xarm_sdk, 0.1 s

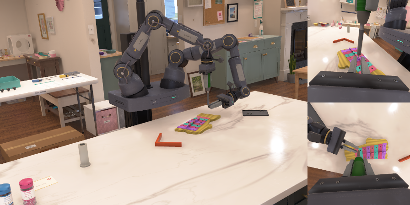R 403 137 985, 0 0 -100, 35 -94 0, 29. L 407 157 854, -20 -96 -21, -98 20 1, 12. Base. Camera 1759 -1112 1434, -80 52 -28, 56 83 -7
right.set_servo_cartesian([402.8, 137.2, 985.1, -180.0, 0.3, 20.7])
right.set_gripper_position(225)
left.set_servo_cartesian([407.0, 156.8, 854.3, 178.7, -77.6, -100.5])
left.set_gripper_position(89)
base.move(0.0, 0.0, 0.0)

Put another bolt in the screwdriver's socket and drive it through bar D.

right.set_servo_cartesian([400.0, 122.9, 988.3, -179.5, 0.1, 20.7])
right.set_gripper_position(0)
left.set_servo_cartesian([412.3, 178.5, 853.6, 180.3, -72.0, -104.6])
base.move(0.0, -0.1, 0.0)
